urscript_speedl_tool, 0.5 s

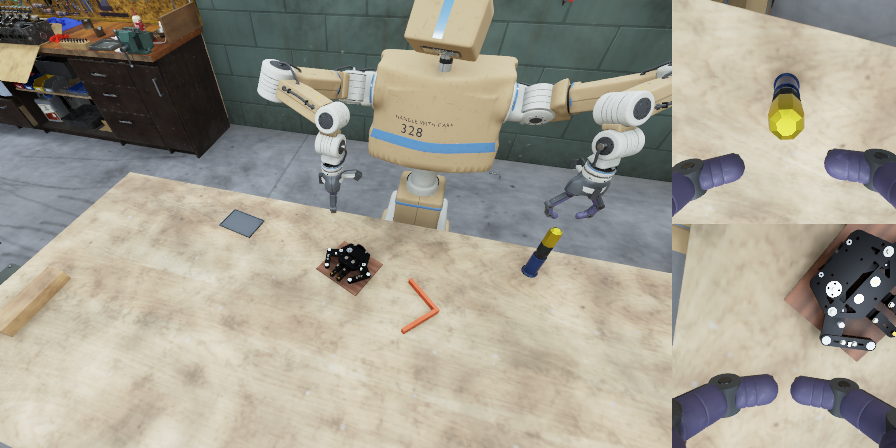R -39 734 754, -1 100 0, -3 0 -100, 7, tips 0 -12 130, 0 12 131. L 587 663 607, -1 100 0, 100 1 -3, 47, tips 0 32 130, 0 -31 130. Base. Camera 916, -3 73 68, 100 5 0

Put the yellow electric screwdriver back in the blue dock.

halt
